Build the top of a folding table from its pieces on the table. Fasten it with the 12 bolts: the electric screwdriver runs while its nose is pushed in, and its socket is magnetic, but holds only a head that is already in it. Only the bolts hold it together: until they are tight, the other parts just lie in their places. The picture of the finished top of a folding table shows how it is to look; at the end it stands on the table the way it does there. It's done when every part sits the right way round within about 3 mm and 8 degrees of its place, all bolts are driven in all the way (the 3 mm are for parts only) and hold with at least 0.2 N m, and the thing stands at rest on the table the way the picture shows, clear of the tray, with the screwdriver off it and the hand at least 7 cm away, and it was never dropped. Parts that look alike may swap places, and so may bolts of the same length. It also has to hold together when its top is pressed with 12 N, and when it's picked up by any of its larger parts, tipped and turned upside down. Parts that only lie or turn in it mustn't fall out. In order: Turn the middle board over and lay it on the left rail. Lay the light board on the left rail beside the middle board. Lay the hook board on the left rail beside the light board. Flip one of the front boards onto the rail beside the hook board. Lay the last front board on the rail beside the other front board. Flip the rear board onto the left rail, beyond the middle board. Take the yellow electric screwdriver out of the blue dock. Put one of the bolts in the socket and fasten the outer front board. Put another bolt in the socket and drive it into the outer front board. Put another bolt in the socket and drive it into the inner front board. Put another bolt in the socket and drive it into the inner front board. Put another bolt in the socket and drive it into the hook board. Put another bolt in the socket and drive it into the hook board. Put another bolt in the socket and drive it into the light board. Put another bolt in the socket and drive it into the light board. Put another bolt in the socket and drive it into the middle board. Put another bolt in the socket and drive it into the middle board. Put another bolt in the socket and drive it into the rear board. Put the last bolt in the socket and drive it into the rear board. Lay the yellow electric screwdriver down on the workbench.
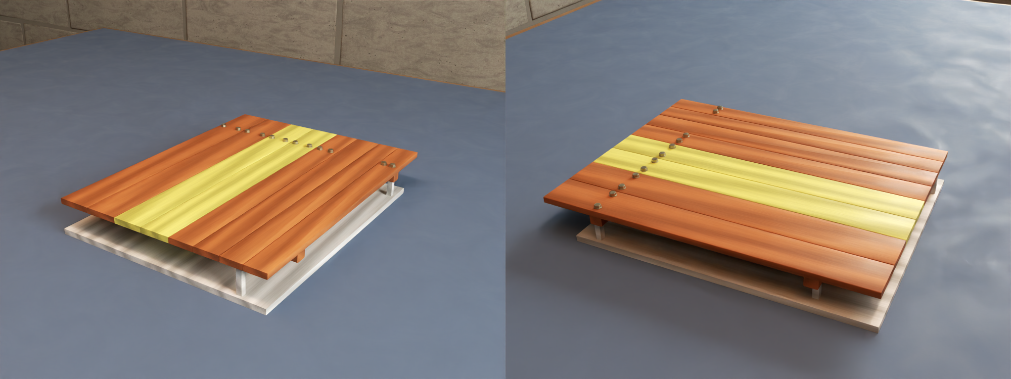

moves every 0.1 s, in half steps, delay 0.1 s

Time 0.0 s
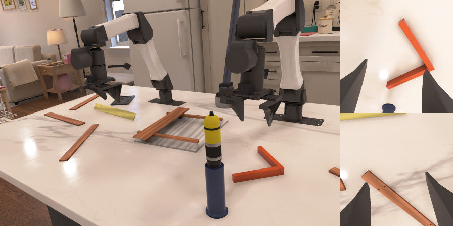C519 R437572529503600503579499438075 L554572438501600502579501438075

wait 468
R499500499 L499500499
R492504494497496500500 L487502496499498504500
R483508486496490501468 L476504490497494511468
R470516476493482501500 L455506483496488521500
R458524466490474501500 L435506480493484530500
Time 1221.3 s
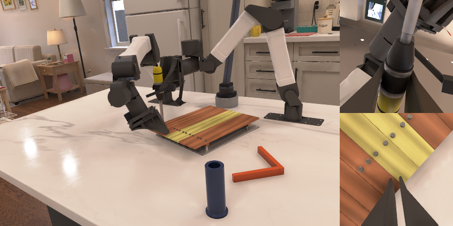C519 R490587471545588487501485401009 L482560486430507429570494429031

L533624501
hold
L534624500
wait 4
L531618500496502453500
L525590500497502463500
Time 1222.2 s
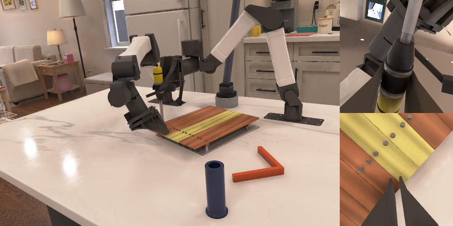C519 R490587471546588487501485401009 L482560486430507429571494429031

L517560503497502475500
L510534504499502484500
L503510500499500493500
L497482503499502504500
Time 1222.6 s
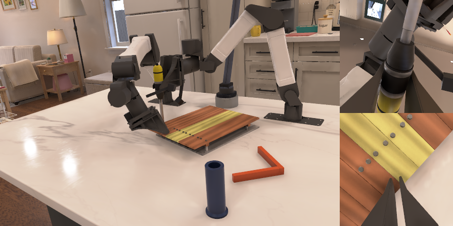C519 R490587471546588487501485401009 L482559486430506429571495430031

L492458497500500514500
L490442501501500521500
L490426501501500527500
L489412500501500533500
L489396500503498537500
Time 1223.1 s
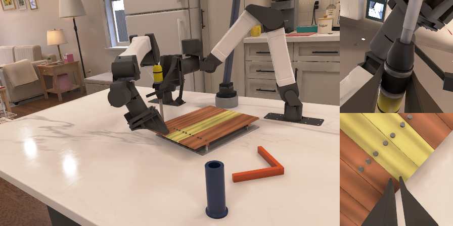C519 R490587471546588487501485401009 L482559486430507429571496429031

L489382500503496542500
L489368497503496548500
L487356496504496552500
L492370494506496548500
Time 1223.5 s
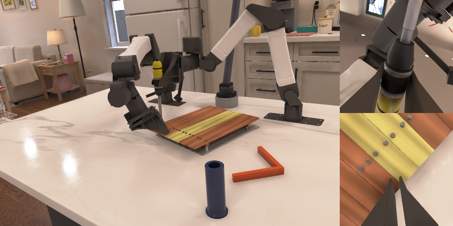C519 R490587471546588487501485401009 L481553486430502429571500430031

L497418497503498525500
L500466500499500504500
L501490501497500492500
L503490497499500493500
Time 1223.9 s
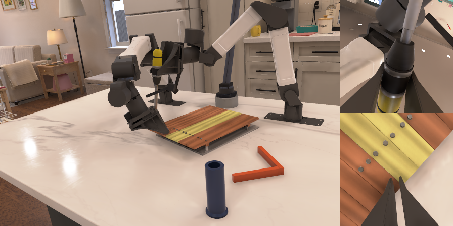C519 R490587471546588487501485401009 L481547486430499429571504430031

L500476497501500501500
hold
hold
hold
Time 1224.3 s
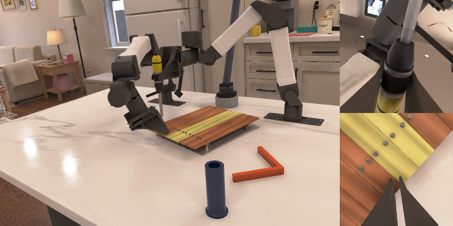C519 R490587471546588487501485401009 L482551486430505428571495430031

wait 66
L494448500
L497446500
L508442494504500518500
L521440487504498518500
L542440477503494517500
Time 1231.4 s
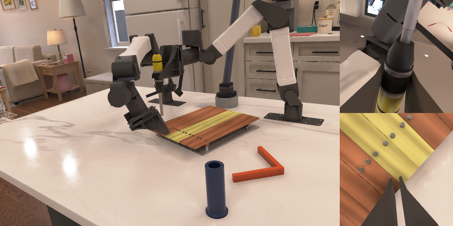C519 R490587471546588487501485401009 L483549485430505428571496430031

L558444470503494517500
L573446460503492514500
L583448450503488514500
L581450439501484516500
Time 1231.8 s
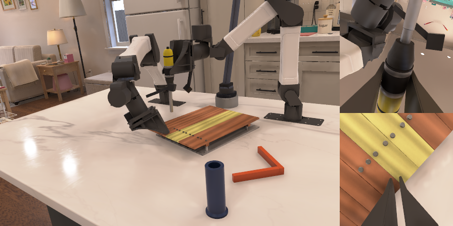C519 R490587471546588487501485401009 L494546479433505426574496433031

L571456429501480516500
L559460418500476514500
L544460411500474514500
L530460408500474514500
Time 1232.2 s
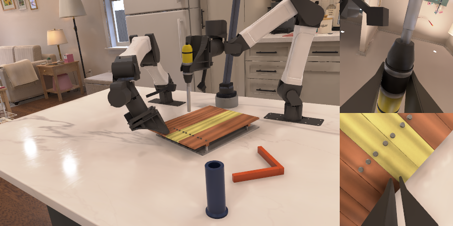C519 R490587471546588487501485401009 L508543466443504418582497443031

L518456408499474513500
L508452415499476516500
L501454428497482517500
L500460446496488516500
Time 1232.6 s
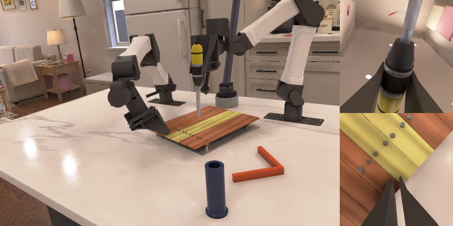C519 R490587471546588487501485401009 L514541448459505409591496459031

L500464463497492514500
L497462480497496514500
hold
hold
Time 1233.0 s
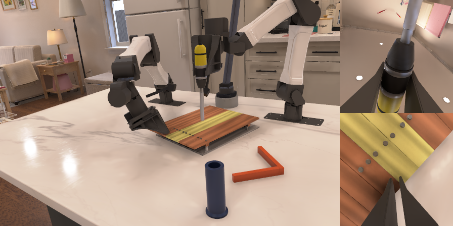C519 R490587471546588487501485401009 L515541440466506406594495466031

L492462497
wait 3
R492560508
R493556507511498508500
R494548506508498508500
R496536504506498506500
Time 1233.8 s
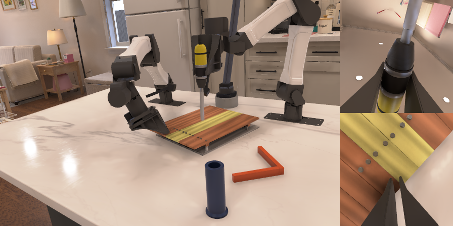C519 R490587471546588487501485401009 L515541440466506406594496466031

R497522503504500504500
R499504504
R499488510504504504500
R494472520507510507500
R494464534510518513500
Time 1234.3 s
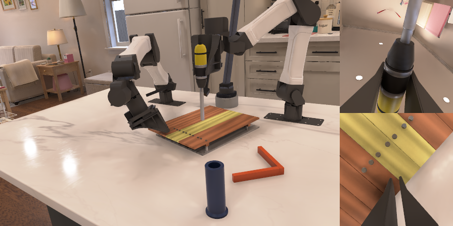C519 R490585473546588488499487401009 L515541440466506406594496466031

R496460552513526516500
R494468574517534517504
R494486591521538518500
R494502599521540518500
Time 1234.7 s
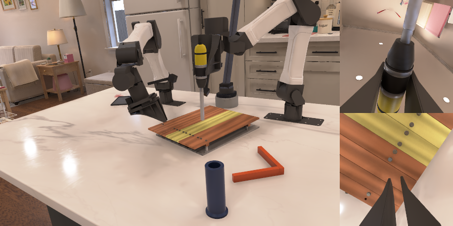C519 R489579484535593489481496402013 L515541440466506406594496466031

R494514599520538517500
R497520591516534516500
R499528572513526513500
R500536557510520510500
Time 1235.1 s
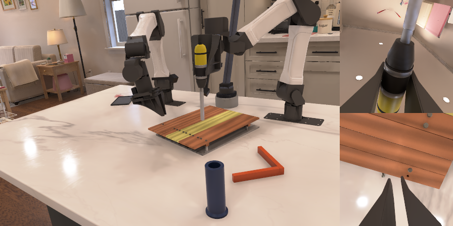C519 R488582502522597494457504410013 L515541440466506406594496466031

R500540537504512507500
R500540523501506504500
R499536510
R500530503501502501500
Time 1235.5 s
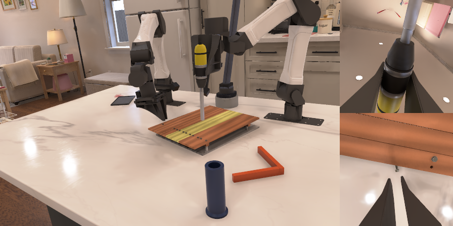C519 R488590509518598496450506413013 L515541440466506406594496466031

R501524501
R499520501
R500514503
hold
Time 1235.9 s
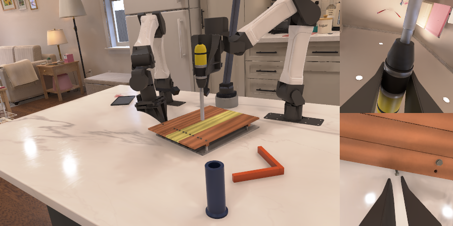C519 R488593509518598496450506414013 L515541440466506406594496466031

hold
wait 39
R503510497
R506514494
R503516494
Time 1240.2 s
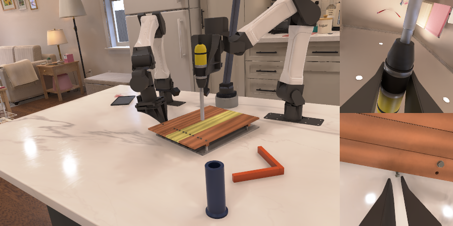C519 R489594508518598496450506414013 L515541440466506406594496466031

R501516496
R501512499
hold
hold
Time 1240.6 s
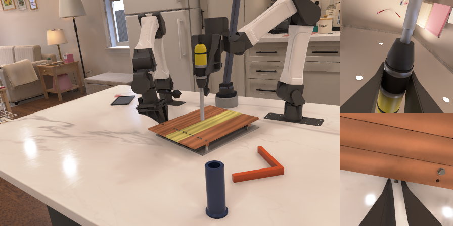C519 R489596508518598496450506414013 L515541440466506406594496466031

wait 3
R500508500
R500510500500500500500
R499512501
R500512503
R501512501
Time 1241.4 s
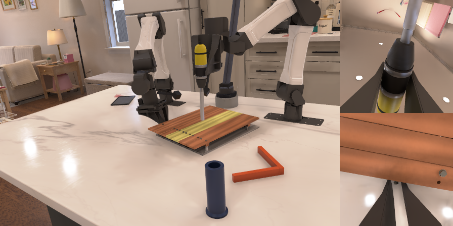C519 R489597508518598496450506414013 L515541440466506406594496466031

hold
hold
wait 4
R500506500
R500510500
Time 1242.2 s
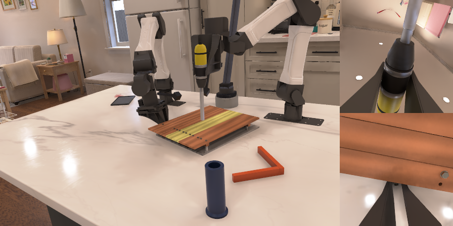C519 R489598508518598496450506414013 L515541440466506406594496466031

hold
hold
R499506501500500500497
R499508501500500500508
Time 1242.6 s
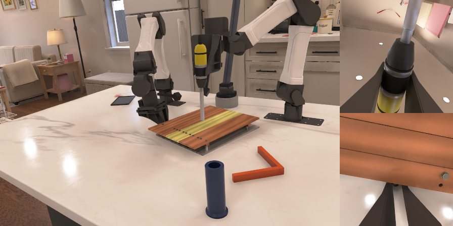C519 R489598507518598496450506414011 L515541440466506406594496466031

R501508501501500501497
R503508503501500501497
R499506501500500500497
hold
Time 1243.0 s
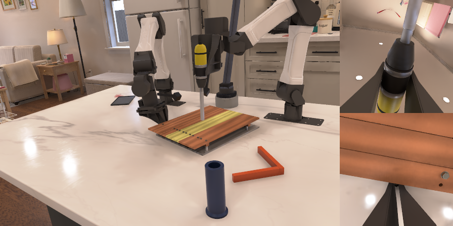C519 R489598508518598496449506414006 L515541440466506406594496466031

hold
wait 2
R500508500500500500508
hold
hold
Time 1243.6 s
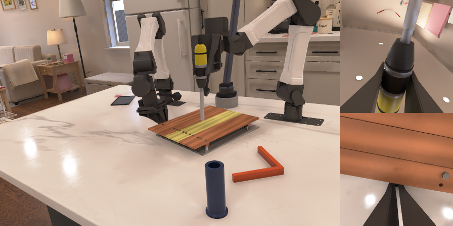C519 R489598508518598496450506414006 L515541440466506406594496466031

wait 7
R500506500
R500504500
R501500501
R500494500
R494486503
R492478508500502500500
R483474517499506501500
R473478530499512501500
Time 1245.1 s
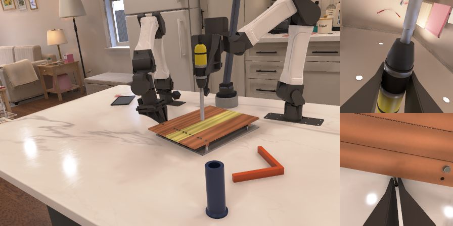C519 R488596509519598497449507414006 L515541440466506406594496466031

R468488544499514501500
R466502551500516500500
R470512547500514500500
R477516534501510501500
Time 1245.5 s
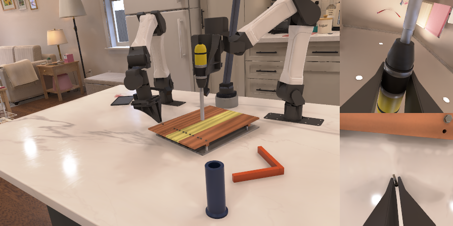C519 R482594517518598494440506420006 L515541440466506406594496466031

R487516518
R494514508
R496514507
R497510506
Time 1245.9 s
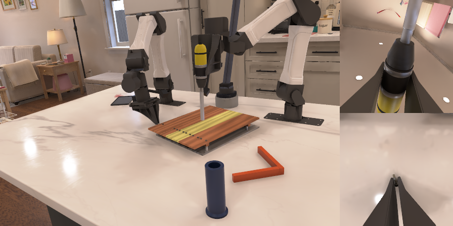C519 R480598521517598494438506422006 L515541440466506406594496466031

R497506503
R497506503
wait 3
R497506503500500503514
R497506503500500503505
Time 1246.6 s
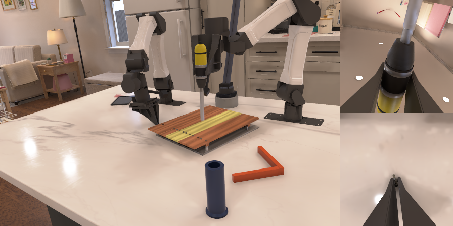C519 R479598521517598494438506422006 L515541440466506406594496466031

R493508499500502503497
R494508497
hold
hold
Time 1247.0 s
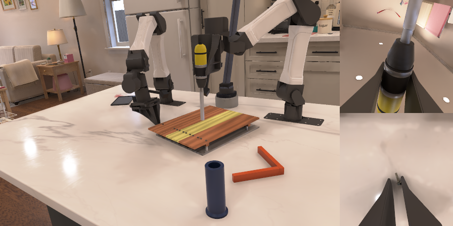C519 R480598522518598495438507422014 L515541440466506406594496466031

hold
hold
R493508496500502503503
R493508496500502503503
R492508494499500504497
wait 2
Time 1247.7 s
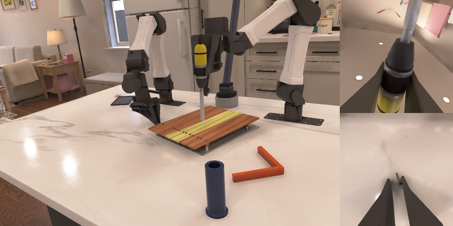C519 R480598521517598494438506422013 L515541440466506406594496466031

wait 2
R497506500
R497500500501502501503
R496494499
R499486499503500506497
R499482496504500510500
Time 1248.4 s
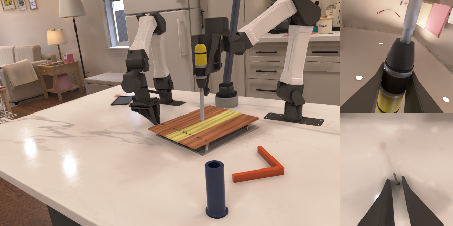C519 R480598521518598494438507422016 L515541440466506406594496466031

R503480494508498514500
R503482494511498514500
R503488494510500513500
R503496497508494508497
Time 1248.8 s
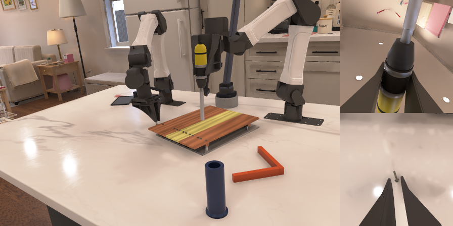C519 R480594521510600500438506421013 L515541440466506406594496466031

R503500500504478504508
R500500500500456500500
R500500500496428499500
R500500500496408499500
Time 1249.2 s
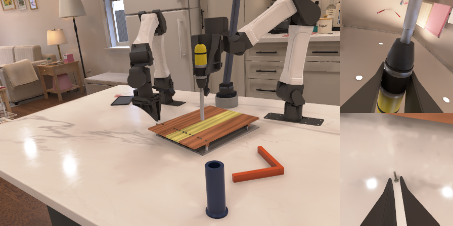C519 R481594520506600503450506414011 L515541440466506406594496466031

R497500503496402499500
R496502501494402497503
R496502501494400497500
R499502501496400499497
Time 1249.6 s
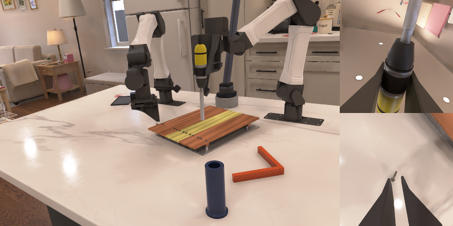C519 R481594521506600503513502401014 L515541440466506406594496466031

R500500500494398497500
R501500499494400497500
R499500499494400497500
R500500500496400496500
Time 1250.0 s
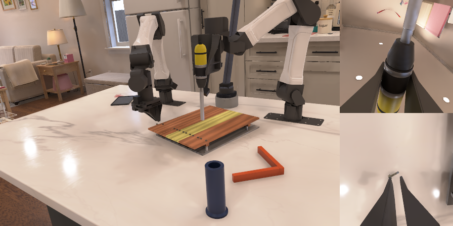C519 R481594521506600503574498433011 L515541440466506406594496466031

R500500500496400496500
R501500499494400497503
R500500497494398497500
R500500500496400496497
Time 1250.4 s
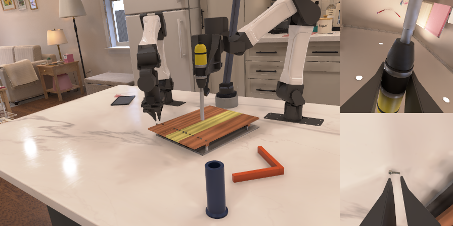C519 R480594521506600503600495496014 L515541440466506406594496466031

R501500501496400496500
R503498503496406496500
R504498501496422496500
R501500501496446499500
